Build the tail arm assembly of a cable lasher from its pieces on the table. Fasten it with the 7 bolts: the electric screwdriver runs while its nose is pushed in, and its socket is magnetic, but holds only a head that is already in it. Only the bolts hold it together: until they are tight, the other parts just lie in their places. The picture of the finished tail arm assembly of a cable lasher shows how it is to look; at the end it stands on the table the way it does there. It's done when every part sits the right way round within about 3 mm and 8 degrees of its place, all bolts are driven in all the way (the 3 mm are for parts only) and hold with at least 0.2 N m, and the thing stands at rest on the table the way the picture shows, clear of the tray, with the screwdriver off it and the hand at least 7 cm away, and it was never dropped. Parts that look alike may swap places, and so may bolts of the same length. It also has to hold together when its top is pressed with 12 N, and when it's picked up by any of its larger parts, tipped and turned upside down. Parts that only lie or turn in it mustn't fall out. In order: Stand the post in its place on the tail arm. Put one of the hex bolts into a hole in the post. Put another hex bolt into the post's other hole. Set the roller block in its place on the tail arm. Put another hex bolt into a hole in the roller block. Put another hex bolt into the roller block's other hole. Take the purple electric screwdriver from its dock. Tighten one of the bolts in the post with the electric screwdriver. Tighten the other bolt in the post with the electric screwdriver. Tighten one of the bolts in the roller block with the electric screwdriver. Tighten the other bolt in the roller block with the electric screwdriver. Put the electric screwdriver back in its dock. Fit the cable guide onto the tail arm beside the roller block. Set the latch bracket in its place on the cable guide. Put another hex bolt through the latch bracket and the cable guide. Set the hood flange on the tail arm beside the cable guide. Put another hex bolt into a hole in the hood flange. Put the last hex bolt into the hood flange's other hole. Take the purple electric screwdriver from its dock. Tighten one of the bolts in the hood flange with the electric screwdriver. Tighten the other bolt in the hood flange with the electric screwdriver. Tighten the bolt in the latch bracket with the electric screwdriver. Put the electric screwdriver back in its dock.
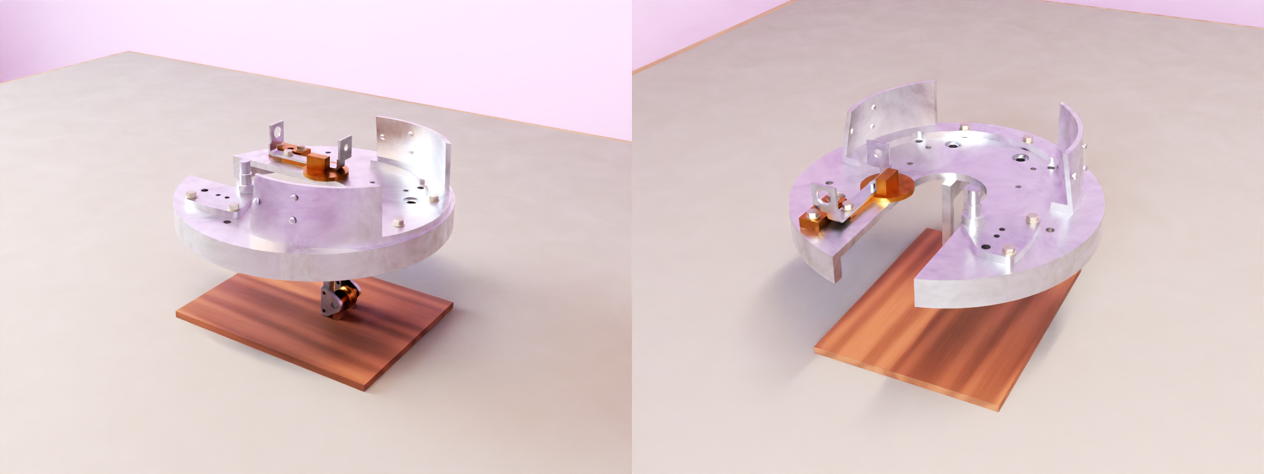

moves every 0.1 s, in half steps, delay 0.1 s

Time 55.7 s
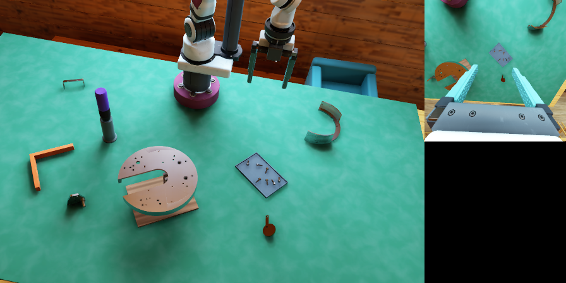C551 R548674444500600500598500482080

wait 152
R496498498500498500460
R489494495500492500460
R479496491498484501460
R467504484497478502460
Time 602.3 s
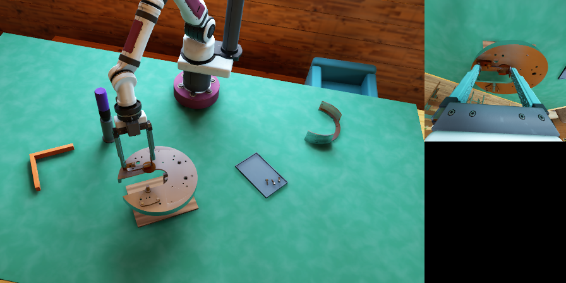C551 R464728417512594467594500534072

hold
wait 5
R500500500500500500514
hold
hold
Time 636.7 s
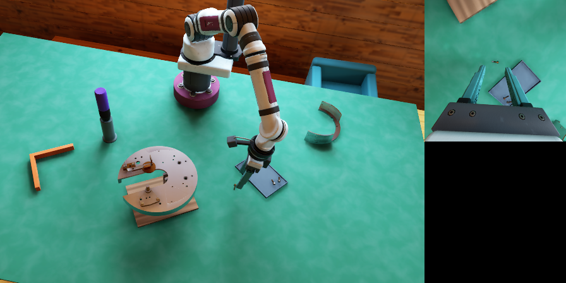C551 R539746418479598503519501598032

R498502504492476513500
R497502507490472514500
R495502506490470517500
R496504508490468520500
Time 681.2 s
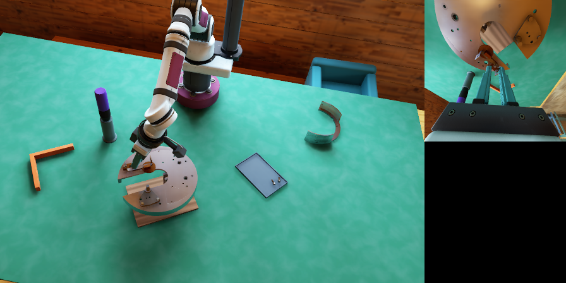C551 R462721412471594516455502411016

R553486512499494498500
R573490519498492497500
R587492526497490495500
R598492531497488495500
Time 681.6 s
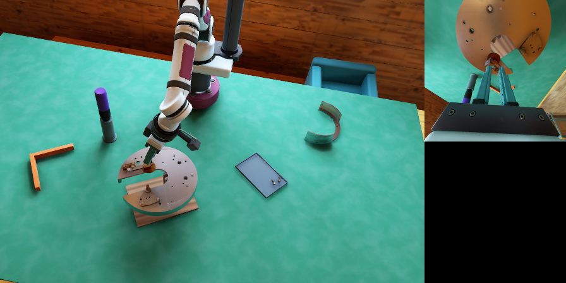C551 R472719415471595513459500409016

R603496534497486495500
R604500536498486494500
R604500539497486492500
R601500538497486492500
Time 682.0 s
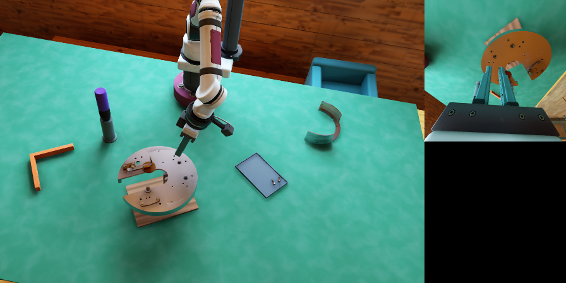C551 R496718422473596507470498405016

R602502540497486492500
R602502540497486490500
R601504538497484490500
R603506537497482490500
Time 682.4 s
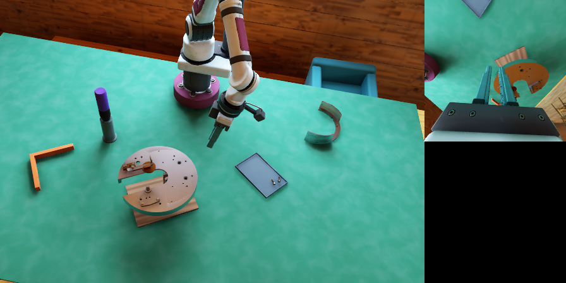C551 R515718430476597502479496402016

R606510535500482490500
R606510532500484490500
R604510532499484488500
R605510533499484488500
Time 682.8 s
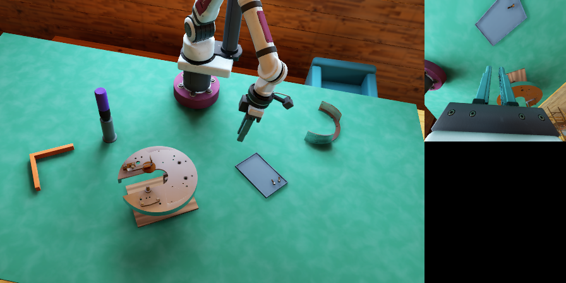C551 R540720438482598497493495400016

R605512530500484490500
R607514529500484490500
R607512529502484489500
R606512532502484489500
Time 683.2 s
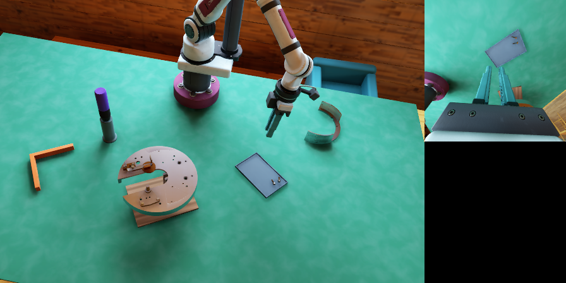C551 R562722445488599494504495400016

R605514533500484490500
R603514534501486492500
R604514536503486490500
R603514537503488490500
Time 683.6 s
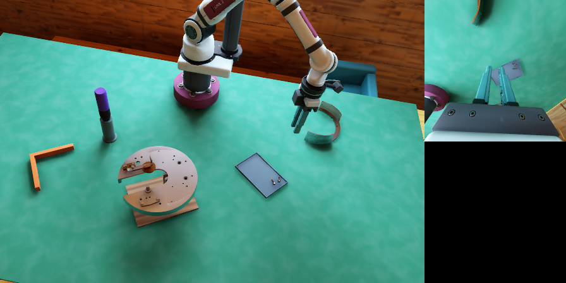C551 R584725452493600494515495401016

R601514538501488492500
R598516541501488492500
R591520541501490492500
R580522536503490493500
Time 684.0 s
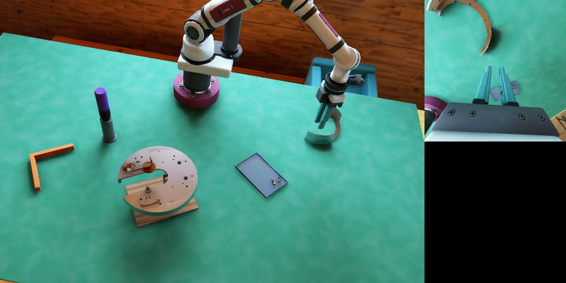C551 R605728460498600495523496403016

R561522527503492493500
R541520520
R521512509
hold
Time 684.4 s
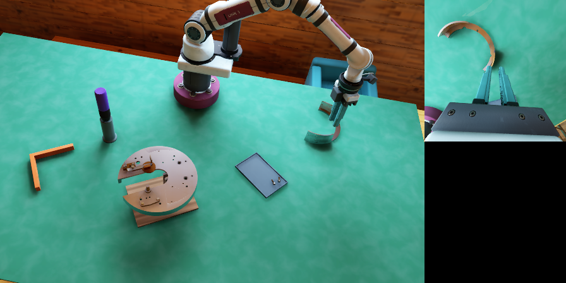C551 R616733466501600496527496404016

R503500500
hold
hold
hold
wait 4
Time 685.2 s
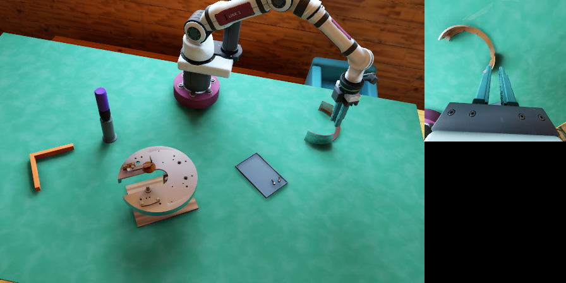C551 R616733466502600496527496404016

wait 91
R500514500
R500532500
R503554500500498500500
R501570502
R501572502
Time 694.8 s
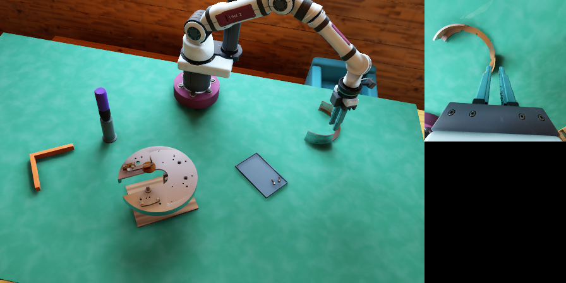C551 R617741466501600496528496404016

R502564499
R503548498
R500530497
R500514500
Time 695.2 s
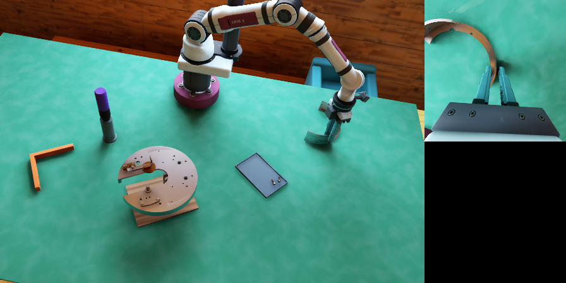C551 R617753466501600496528496404016

R500504500
hold
hold
R500500500500500500484
hold
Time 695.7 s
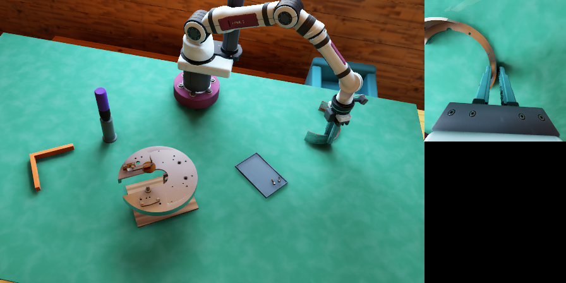C551 R617755466502600496528496404016

hold
hold
hold
hold
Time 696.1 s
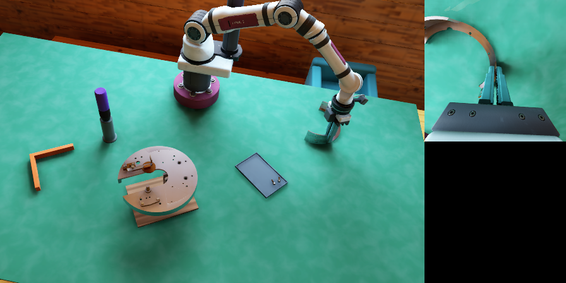C551 R617755466501600496528496404004

R500498500
R500486500
R500474500
R500464500
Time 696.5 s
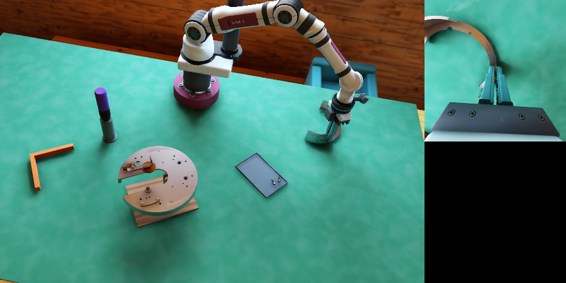C551 R617753466502600496528496404004

R500464500
R500476500
hold
hold
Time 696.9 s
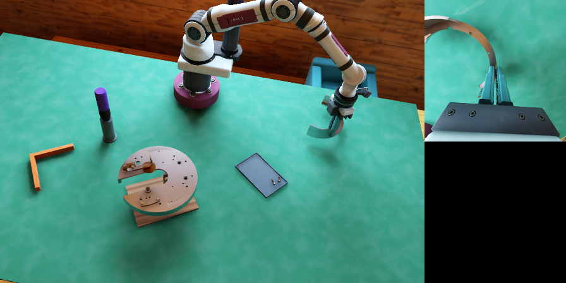C551 R617747466501600496528496404004

hold
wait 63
R496498498
R487488492502498499500
R474476484502496499500
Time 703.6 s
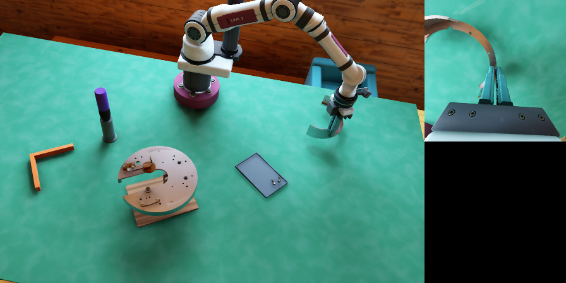C551 R616746465502600496528496404004

R455470471501492502500
R437470459501488502500
R422468453501484502500
R412468450501484502500
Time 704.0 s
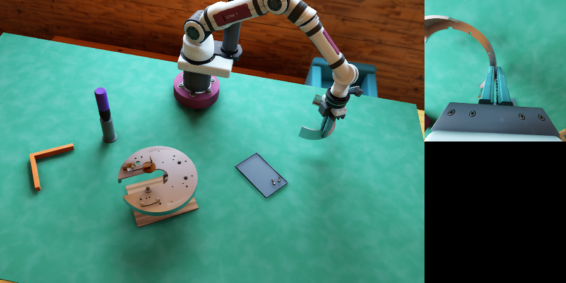C551 R603740457503600497537496407004

R410470449500484503500
R407472449500482503500
R405474450501480502500
R405476450501480502500
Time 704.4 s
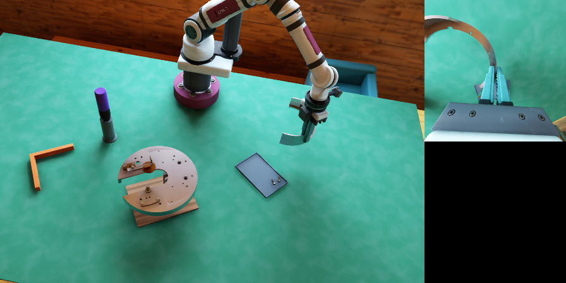C551 R586735447504600497547496412004

R404476448500480503500
R404476448500480503500
R404476448500478503500
R404476448500478503500
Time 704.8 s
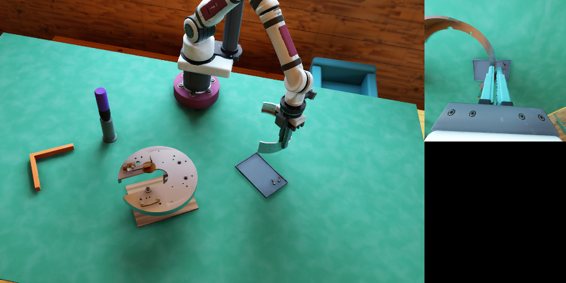C551 R564729435504600498562495422004

R404478445501478502500
R404480445501478502500
R404480445500478503500
R404482445500480503500
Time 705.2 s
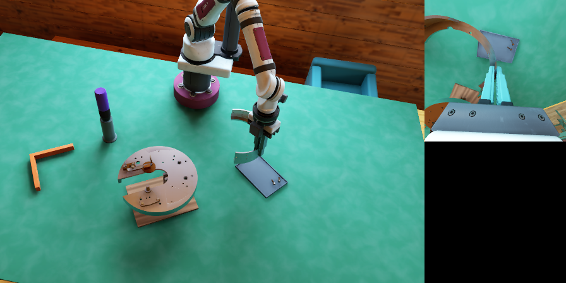C551 R547725425505600498573495432004

R405484443500480503500
R405486443500480503500
R403488444500480503500
R403490444500480500500
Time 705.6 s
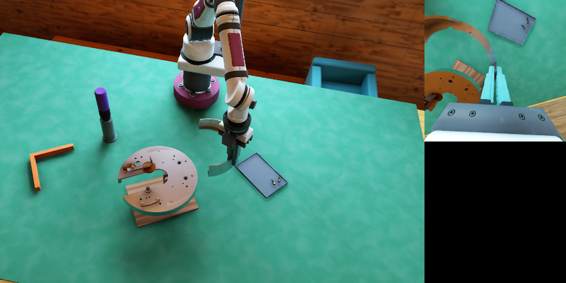C551 R524721411504600499583496445004

R404494445500480500500
R408500450500482503500
R422510460500486503500
R443520472498490501500
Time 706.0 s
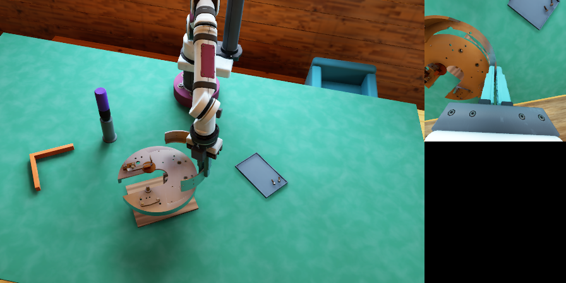C551 R506722401505600500590496456004

R470526485
R488524494
R499514498
R500504500
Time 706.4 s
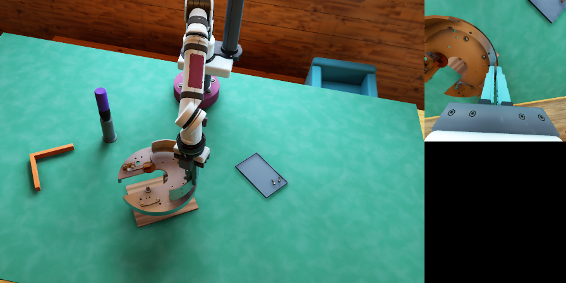C551 R502726399505600499591495458004

hold
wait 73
R500500500501500502500
hold
R501500502501500502500
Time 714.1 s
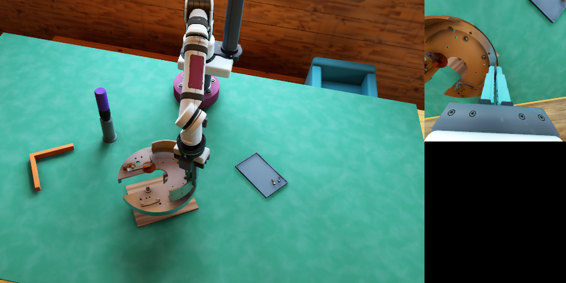C551 R502726399504600500591496458004

R501498502
hold
R500500500498498501500
R500502500
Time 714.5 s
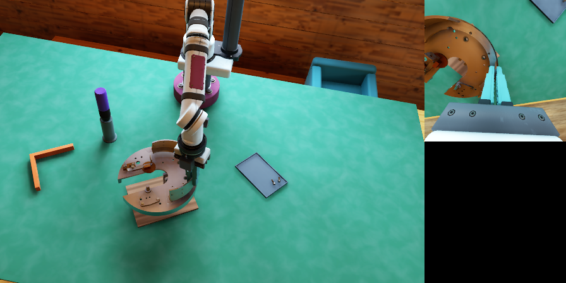C551 R502726399503600500591497458004

R500506500
R501506502
R501506502
R500504500
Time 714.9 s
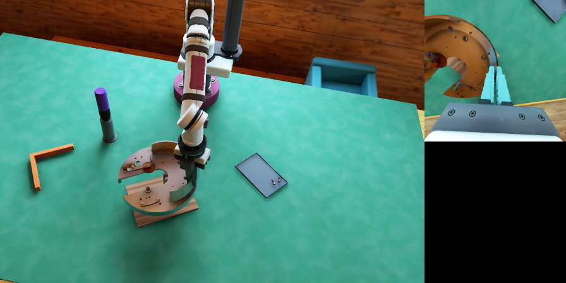C551 R502727399503600499591497459004

R500504500
R500504500
R498504501
hold
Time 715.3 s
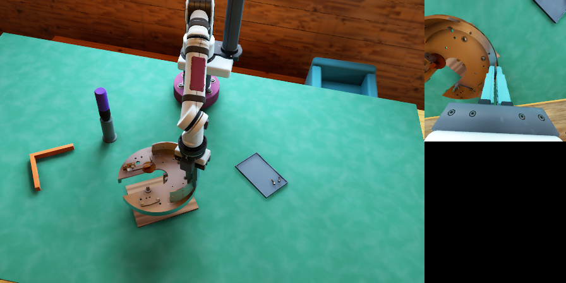C551 R502728399503600499591497459004

R500504500
R500504500
hold
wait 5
R500504500502500499514
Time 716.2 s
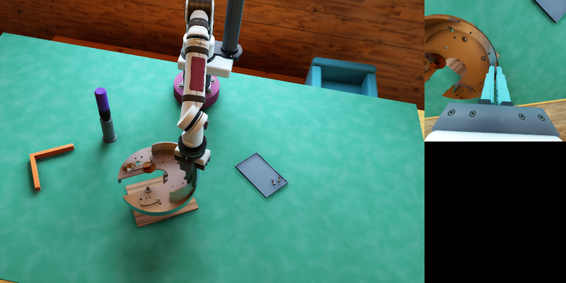C551 R502728399503600499591497459004

R500504500502500499507
hold
hold
hold
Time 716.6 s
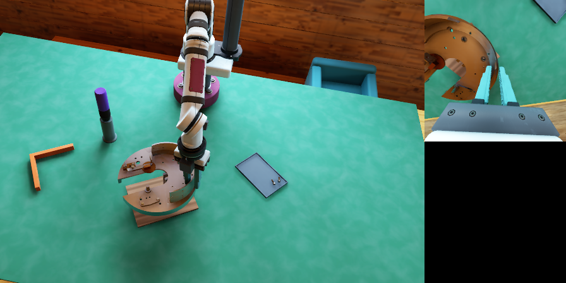C551 R502729399504600499591496459011

hold
R500496500
R498482501
R498468501
R498460501
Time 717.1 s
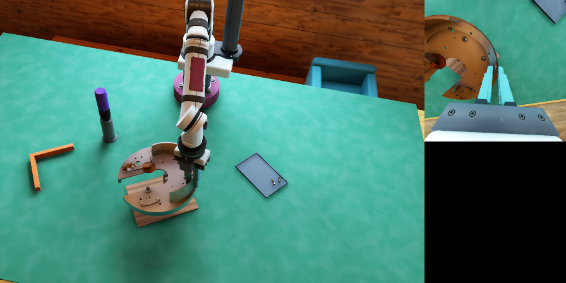C551 R502726399504600499591496459011

R500464500
R499478498
hold
hold
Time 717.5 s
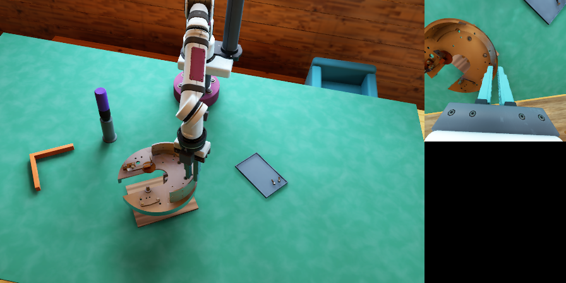C551 R502720399504600499591496459011

hold
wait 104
R508496504500498500500
R520490508498494501500
R539492514500488503500
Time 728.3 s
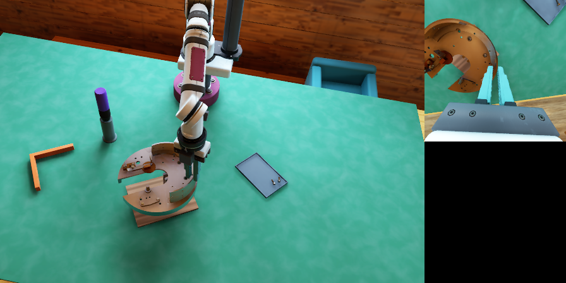C551 R503720400504600499592496460011

R560502521501482502500
R577514529500476500500
R588522533500472500500
R590528534501470502500
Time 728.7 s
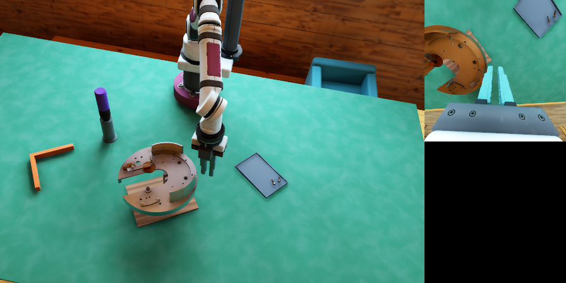C551 R517721405502600499596498474011

R589534535503470500500
R589536535502470499500
R587540536500470500500
R587542536500470500500
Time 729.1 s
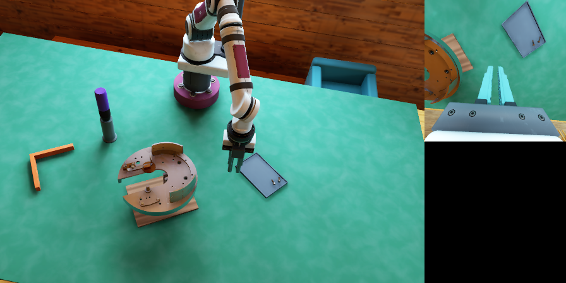C551 R536728413501600500600499496011

R586544534500470500500
R585548533500470500500
R581552531502472499500
R573550526500476497500
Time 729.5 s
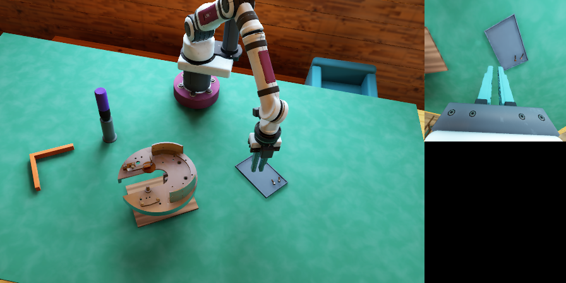C551 R554738420499600500598501518011

R560546521499480498500
R540540515499486498500
R523532508499492498500
R511520502
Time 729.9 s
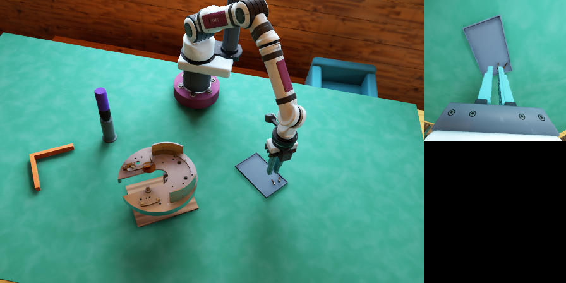C551 R565748425499600500595501530011

hold
R500500500
hold
hold
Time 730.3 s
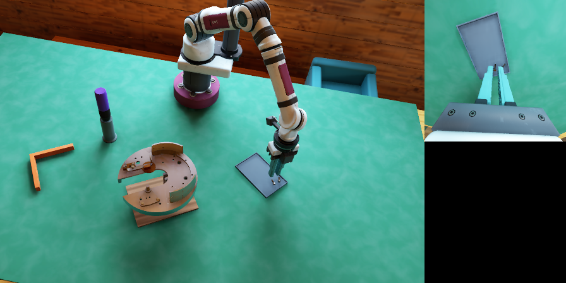C551 R566749425500600499595501531011

hold
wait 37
R500508500
R500524497
R500534497
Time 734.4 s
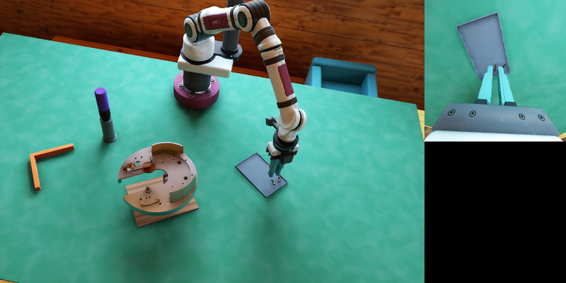C551 R566750425500600499595501531011

R500534497
R499526498
R499516498
R500512500
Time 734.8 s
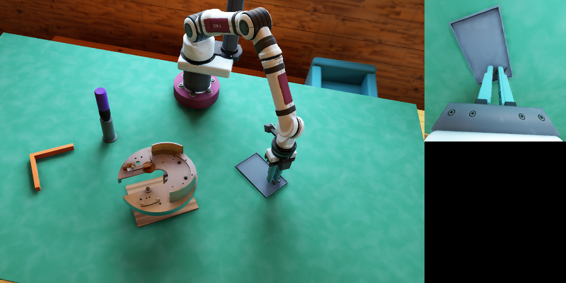C551 R566757424500600500595501531011

R502510499
R502506499
hold
R500504500500502500489
hold
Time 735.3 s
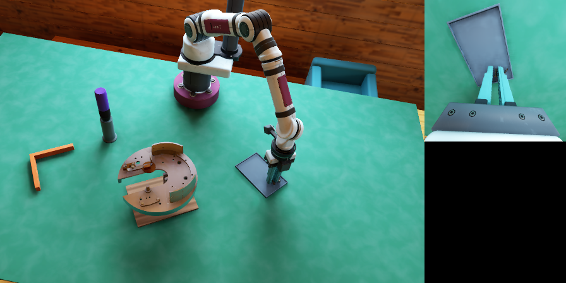C551 R566758424499600500595501531011

R500504500500500500500
hold
hold
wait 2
R500494500
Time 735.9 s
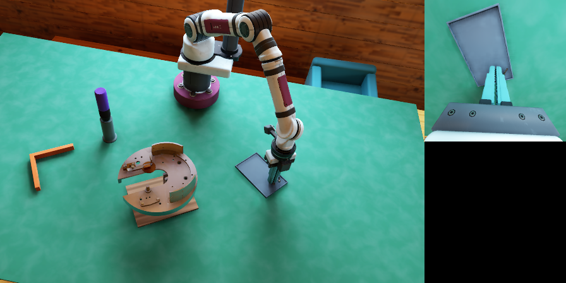C551 R566758424499600500595501530002

R500484500
R500472500
R500468500
R500478500
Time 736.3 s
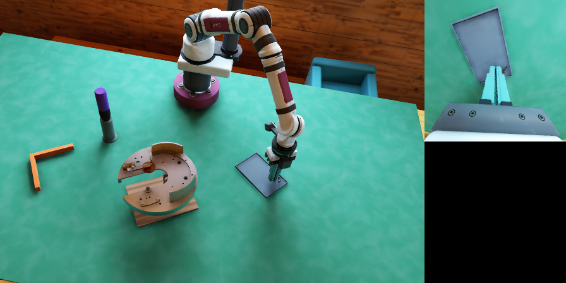C551 R566753424500600500595500530002

R500492500
hold
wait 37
R497496500500496500500
R492492499500490500500
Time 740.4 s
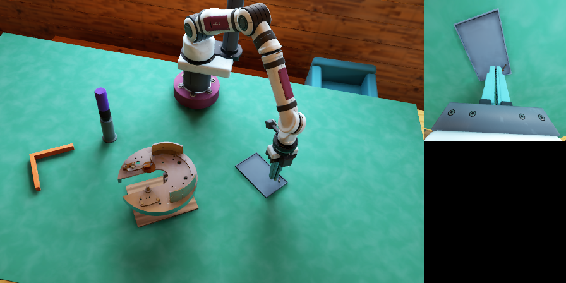C551 R566752424500600500595501531002

R486490498500482500500
R480492497500474500500
R475494496500468500500
R472496495500464500500
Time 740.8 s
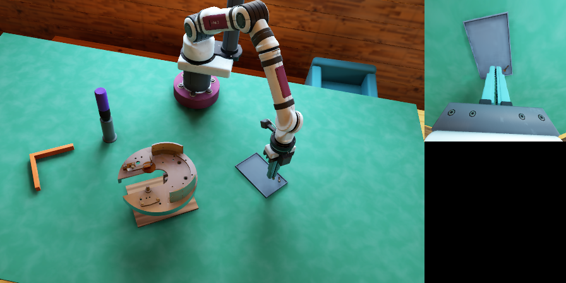C551 R563750424500600499591500542002

R472496495501464502500
R474496494501464502500
R474498494500462500500
R471500494500462500500
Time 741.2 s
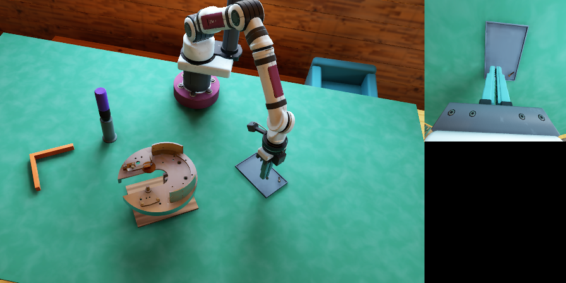C551 R557749423500600500574500568002

R471500494500464500500
R474498494498464501500
R474500494498462501500
R472500495501462502500
